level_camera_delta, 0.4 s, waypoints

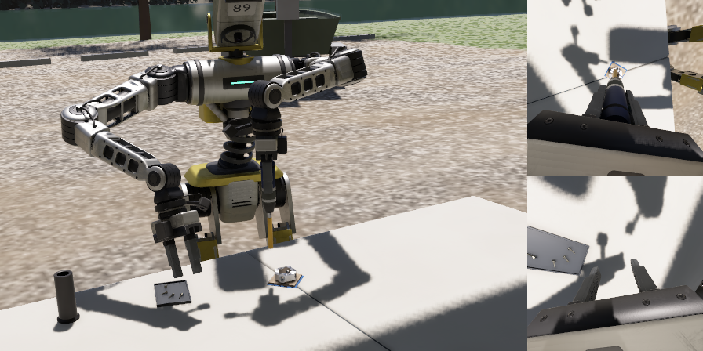R -184 580 1304, 23 91 -33, 73 -39 -56, 54. L -2 430 1431, 0 100 0, 5 0 100, 33. Base. Camera 1435, -1 27 96, 100 3 0

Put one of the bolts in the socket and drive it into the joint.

R450522551538502527500 L500499500500500500467 B500500500
